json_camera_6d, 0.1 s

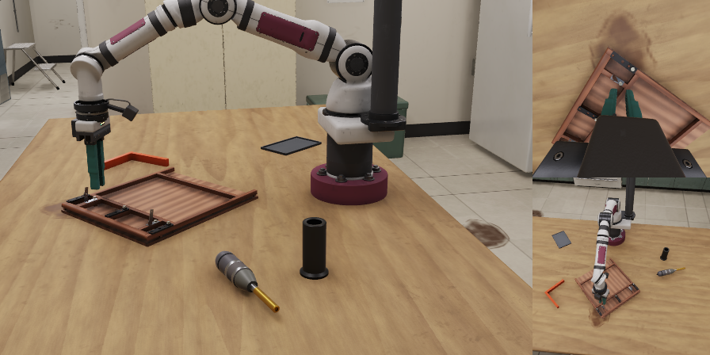R -356 9 1326, -1 95 32, 18 -31 93, 14. Camera 1254, -2 -95 -33
{"arm": {"position": [-0.356, 0.009, 1.326], "rotation": [-0.983, -0.070, 0.170, 0.183, -0.311, 0.933], "gripper": 0.014}}

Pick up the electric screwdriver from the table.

{"arm": {"position": [-0.353, -0.004, 1.323], "rotation": [-0.983, -0.070, 0.170, 0.183, -0.311, 0.933], "gripper": 0.054}}
